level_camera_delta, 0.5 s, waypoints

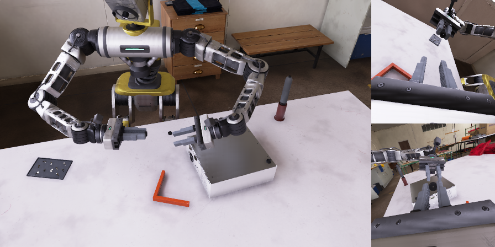R -146 722 792, 100 0 -1, -1 1 -100, 17. L -29 745 793, -95 30 -2, -11 -29 95, 29. Base. Camera 1710, 0 65 76, 100 0 0

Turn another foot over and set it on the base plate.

R500501500500500499492 L404478499464508535500 B500500500
